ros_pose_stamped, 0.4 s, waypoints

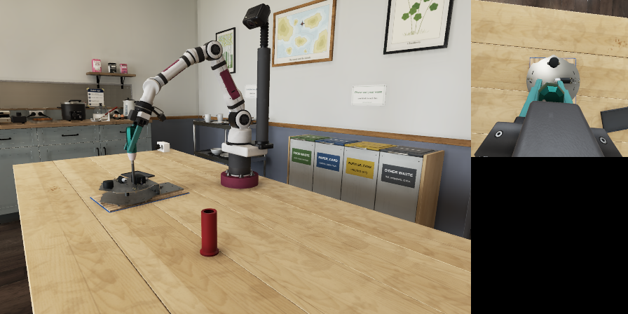R 462 -70 198, 41 0 -91, 0 -100 0, 31. Camera 809 1027 377, -60 -78 -19, -80 61 1
pose: {position: {x: 0.4621, y: -0.0696, z: 0.1981}, orientation: {x: 0.978, y: 0.001, z: 0.209, w: 0.000}}
gripper: {position: 0.0310}

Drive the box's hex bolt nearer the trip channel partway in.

pose: {position: {x: 0.4591, y: -0.0688, z: 0.1987}, orientation: {x: 0.978, y: 0.001, z: 0.208, w: 0.000}}
gripper: {position: 0.0002}
